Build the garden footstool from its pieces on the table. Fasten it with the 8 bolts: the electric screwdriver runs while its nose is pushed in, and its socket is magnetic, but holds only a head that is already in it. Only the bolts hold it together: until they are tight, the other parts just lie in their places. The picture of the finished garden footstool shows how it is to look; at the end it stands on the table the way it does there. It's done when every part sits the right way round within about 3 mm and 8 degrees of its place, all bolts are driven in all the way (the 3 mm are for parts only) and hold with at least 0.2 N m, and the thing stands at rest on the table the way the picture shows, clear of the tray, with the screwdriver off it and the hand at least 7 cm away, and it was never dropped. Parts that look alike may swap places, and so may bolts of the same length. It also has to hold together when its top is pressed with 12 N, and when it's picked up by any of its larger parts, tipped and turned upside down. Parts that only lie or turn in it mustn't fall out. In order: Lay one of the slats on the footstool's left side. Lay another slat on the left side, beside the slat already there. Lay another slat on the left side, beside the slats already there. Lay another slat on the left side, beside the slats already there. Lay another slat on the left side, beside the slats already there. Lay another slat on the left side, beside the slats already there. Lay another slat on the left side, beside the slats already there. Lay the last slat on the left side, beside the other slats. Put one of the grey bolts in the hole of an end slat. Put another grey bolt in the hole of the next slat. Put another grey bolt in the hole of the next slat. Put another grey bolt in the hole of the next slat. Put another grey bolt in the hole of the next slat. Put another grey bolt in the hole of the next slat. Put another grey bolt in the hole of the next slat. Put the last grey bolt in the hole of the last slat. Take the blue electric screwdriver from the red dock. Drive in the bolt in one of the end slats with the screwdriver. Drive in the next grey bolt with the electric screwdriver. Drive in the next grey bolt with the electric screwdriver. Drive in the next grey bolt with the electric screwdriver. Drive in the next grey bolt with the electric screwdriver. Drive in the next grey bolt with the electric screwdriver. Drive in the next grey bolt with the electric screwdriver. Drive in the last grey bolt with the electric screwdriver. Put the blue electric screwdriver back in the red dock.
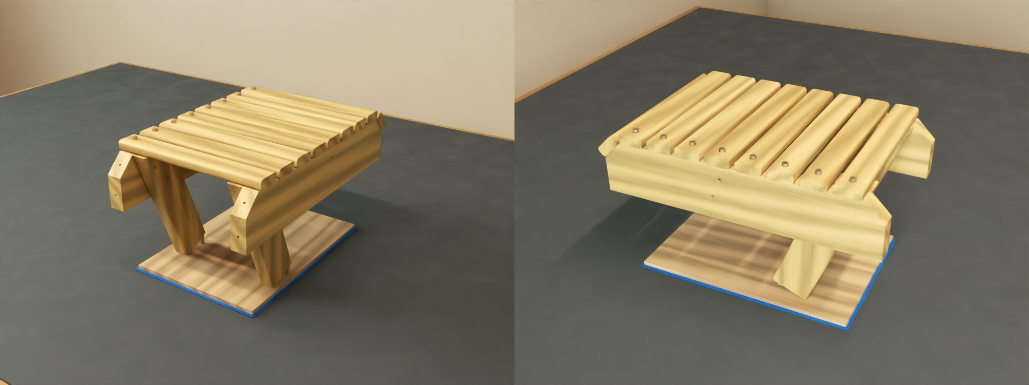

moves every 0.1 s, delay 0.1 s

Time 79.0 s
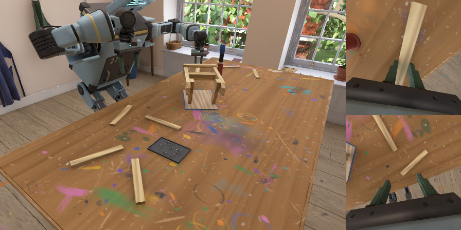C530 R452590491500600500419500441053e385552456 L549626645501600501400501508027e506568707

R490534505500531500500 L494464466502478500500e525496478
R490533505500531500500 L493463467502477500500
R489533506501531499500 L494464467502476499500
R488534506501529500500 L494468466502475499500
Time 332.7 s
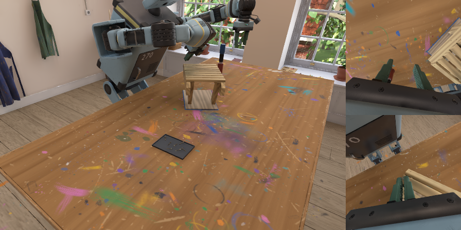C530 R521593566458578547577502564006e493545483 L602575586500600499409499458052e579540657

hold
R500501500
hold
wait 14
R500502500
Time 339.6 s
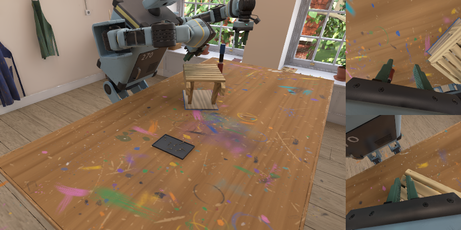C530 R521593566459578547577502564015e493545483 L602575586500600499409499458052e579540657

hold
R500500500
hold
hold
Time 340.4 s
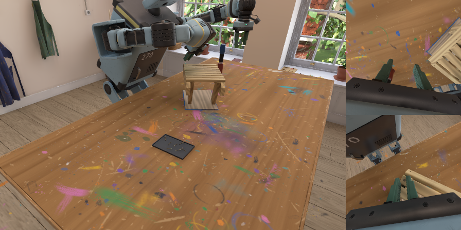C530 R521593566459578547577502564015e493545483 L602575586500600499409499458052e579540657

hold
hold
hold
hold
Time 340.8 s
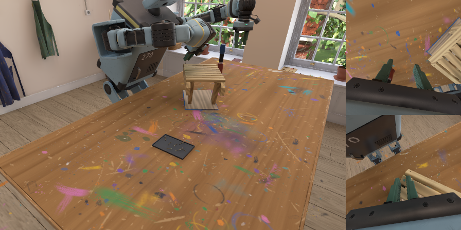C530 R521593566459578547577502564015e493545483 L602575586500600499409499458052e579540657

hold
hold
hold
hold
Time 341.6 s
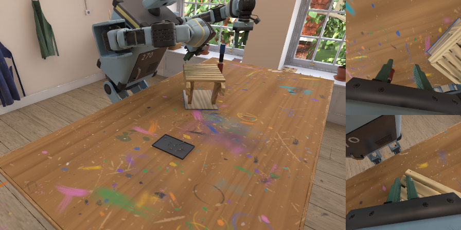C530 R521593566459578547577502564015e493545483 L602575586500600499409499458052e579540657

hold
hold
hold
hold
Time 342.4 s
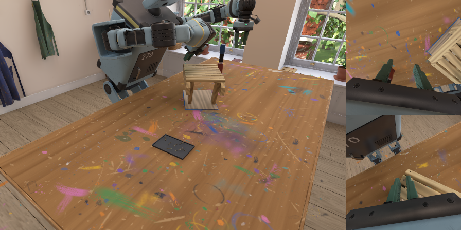C530 R521593566459578547577502564015e493545483 L602575586500600499409499458052e579540657

hold
hold
hold
hold
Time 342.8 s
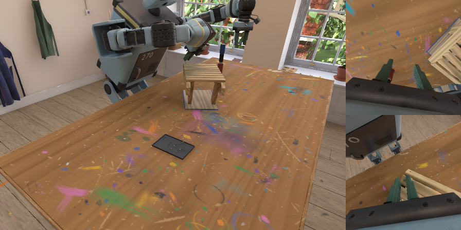C530 R521593566459578547577502564015e493545483 L602575586500600499409499458052e579540657

hold
hold
hold
hold
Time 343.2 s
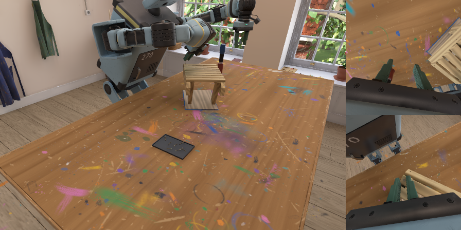C530 R521593566459578547577502564015e493545483 L602575586500600499409499458052e579540657

hold
hold
hold
hold
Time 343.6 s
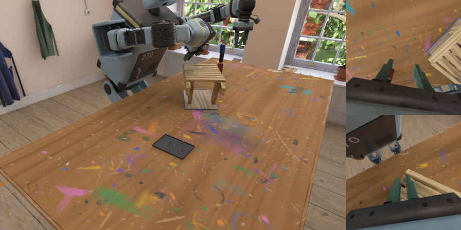C530 R521593566459578547577502564015e493545483 L602575586500600499409499458052e579540657

hold
hold
hold
hold
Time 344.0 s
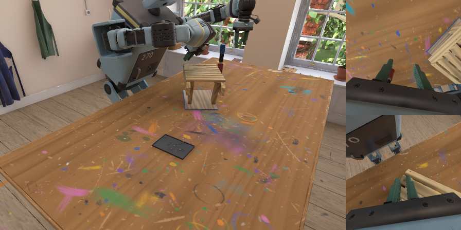C530 R521593566459578547577502564015e493545483 L602575586500600499409499458052e579540657

hold
hold
hold
hold
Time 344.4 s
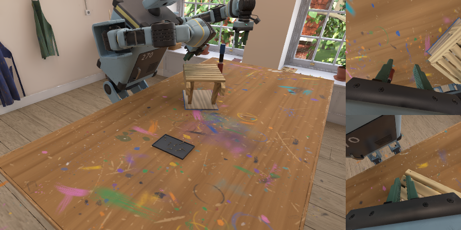C530 R521593566459578547577502564015e493545483 L602575586500600499409499458052e579540657

hold
hold
hold
hold
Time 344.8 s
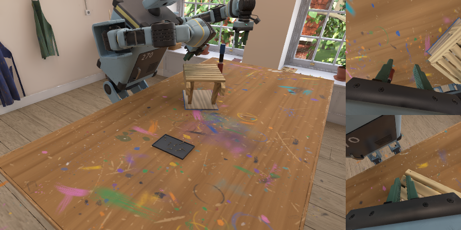C530 R521593566459578547577502564015e493545483 L602575586500600499409499458052e579540657

hold
R498498496500500499500
R495495489
R490495479502498496515
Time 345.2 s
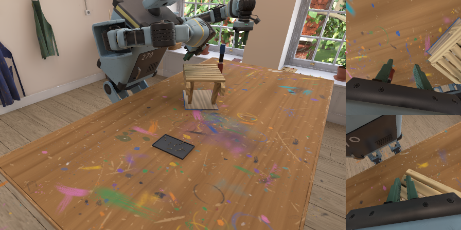C530 R520592564459578547577501564015e491544481 L602575586500600499409499458052e579540657

R485498469504495493500
R482501461506493490500
R481504457507491487500
R480507456507490485500
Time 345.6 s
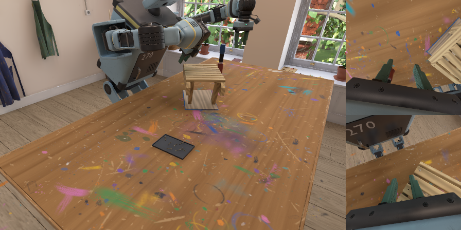C530 R513592548467580550569484571030e476547467 L602575586500600499409499458052e579540657

R480508457506490484500
R479509457506489484500
R480509457506488483500e447513478
R482509457505488482500 Le500500500
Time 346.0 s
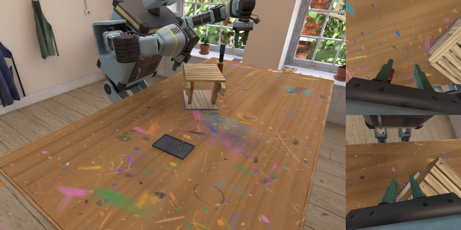C530 R504596529479582554550462578030e454554454 L602575586500600499409499458052e579540657

R484510456504487481500
R486512456504487481500e449513491
R490510456503487480500
R491512456502486480500
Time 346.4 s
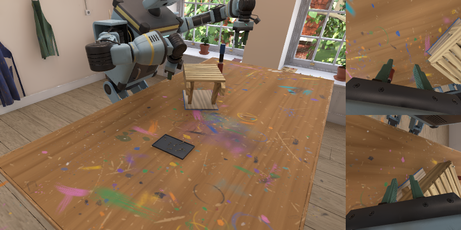C530 R498601509493583556520446582030e431559450 L602575586500600499409499458052e579540657

R493513455502486479500
R495514454501486479500
R497515453500486479500
R500515454499487478500
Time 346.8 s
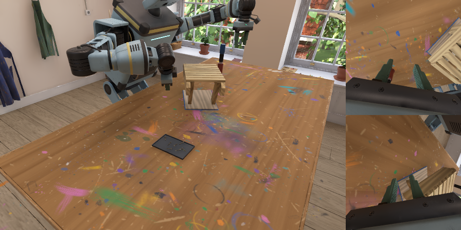C530 R496607489507582557485444582030e416564451 L602575586500600499409499458052e579540657

R503516455498487478500
R505516455497487479500
R507517454497488480500e497504501
R509518453496488480500
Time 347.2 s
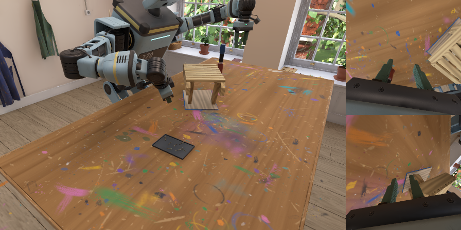C530 R498614469522579558454456577030e411567452 L602575586500600499409499458052e579540657

R510520454495489481500
R509521455495490482500
R508520456495490482500
R508521456494491483500
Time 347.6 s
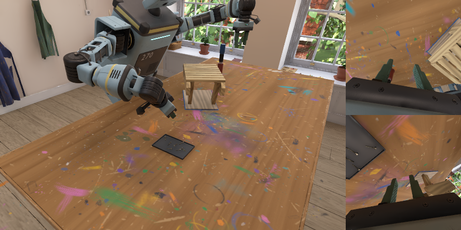C530 R502622449534575557433477570030e415571452 L602575586500600499409499458052e579540657

R508522457494492484500
R507522461494493486500
R506521467495494489500
R505519476497496493500
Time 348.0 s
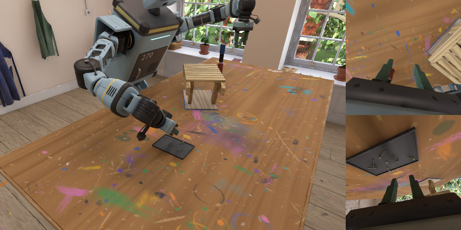C530 R505632432544571556423498564030e425577452 L602575586500600499409499458052e579540657

R503517485
R502512493
R501505498499500500500
hold
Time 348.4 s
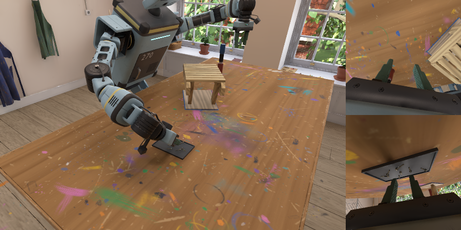C530 R506637427544570556422500562030e430580452 L602575586500600499409499458052e579540657

hold
hold
hold
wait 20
R500500500500500500484
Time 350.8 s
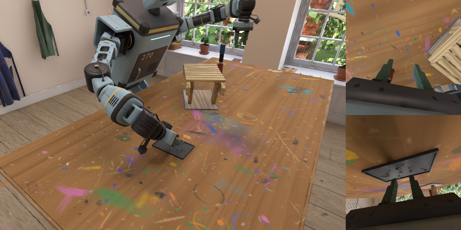C530 R506637427544571555422500562030e430580452 L602575586500600499409499458052e579540657

hold
hold
hold
R501501499
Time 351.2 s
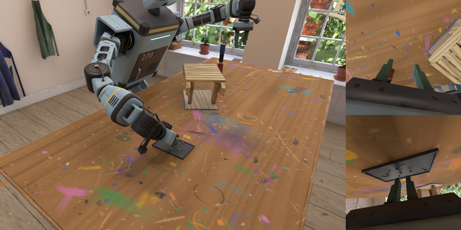C530 R506637427544571555422500562014e430580452 L602575586500600499409499458052e579540657

R502502498500501500500
R502503499
R501503500
R500504500
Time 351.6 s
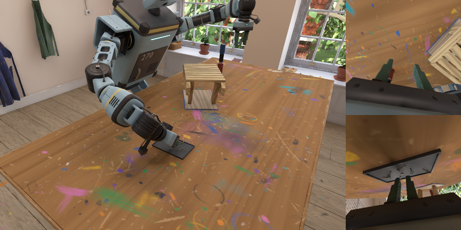C530 R507638427545571555422500563014e431581452 L602575586500600499409499458052e579540657

R500504500
R500504500
R500504500
R500504500
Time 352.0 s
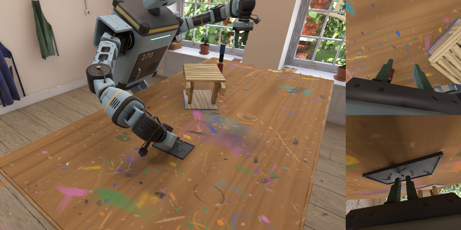C530 R507640427545571555422500563014e432582453 L602575586500600499409499458052e579540657

R500504500
R500504500
R500503500
R500500500
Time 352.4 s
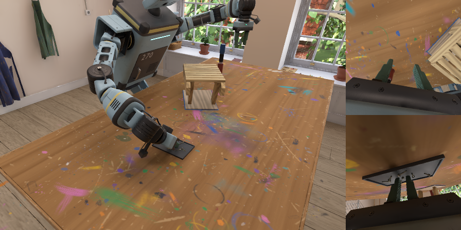C530 R507640427545570555422501563015e432582453 L602575586500600499409499458052e579540657

hold
hold
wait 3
R499500500500500500486
hold
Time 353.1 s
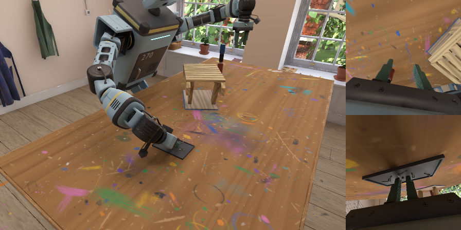C530 R506640427545571555422500563014e432582453 L602575586500600499409499458052e579540657

R500500500
hold
hold
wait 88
R499495503
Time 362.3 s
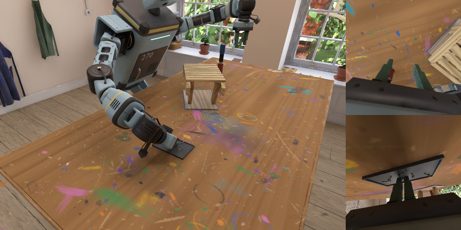C530 R506640427545571555422500563006e432582453 L602575586500600499409499458052e579540657

R499487508500501501500
R497481517502503504500
R494478528504504508500
R492477537505506512500
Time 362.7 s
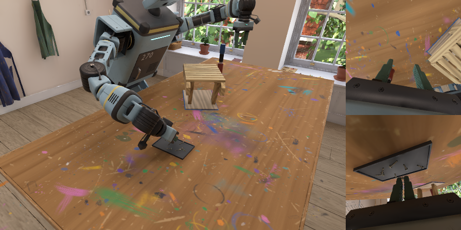C530 R505633434542572555425494566006e423578452 L602575586500600499409499458052e579540657

R491476542506508515500
R490477544507509517500
R490478544507510518500
R490479545506511519500
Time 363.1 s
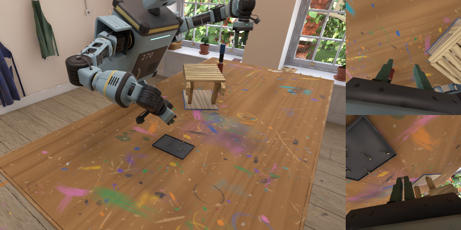C530 R501623453532576556439471574006e413571452 L602575586500600499409499458052e579540657

R490479546505511520500
R491480547505511521500
R493480546505512521500
R496481545504513522500e508491497
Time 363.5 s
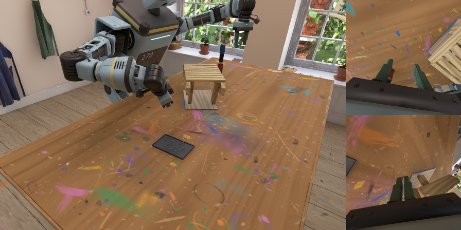C530 R497615474518580557465451580006e411568452 L602575586500600499409499458052e579540657

R498482545503514522500
R500482545501514523500
R502482545500514523500
R505484546500514522500
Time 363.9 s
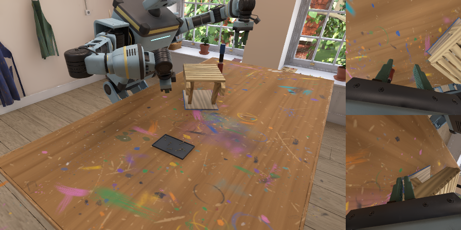C530 R496607493502583556501444583006e419564450 L602575586500600499409499458052e579541657

R508485547499514522500
R511485546498514522500
R513486545497515522500e549486503
R516487544496514521500
